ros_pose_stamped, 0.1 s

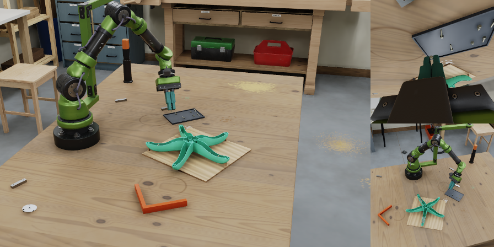R 293 269 51, 25 -43 -87, 86 51 0, 6. Camera 788 -1380 809, -23 87 -44, 97 25 -1
pose: {position: {x: 0.2930, y: 0.2691, z: 0.0511}, orientation: {x: 0.478, y: 0.840, z: -0.129, w: 0.223}}
gripper: {position: 0.0062}

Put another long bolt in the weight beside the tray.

pose: {position: {x: 0.2879, y: 0.2779, z: 0.0492}, orientation: {x: 0.474, y: 0.862, z: -0.089, w: 0.156}}
gripper: {position: 0.0000}
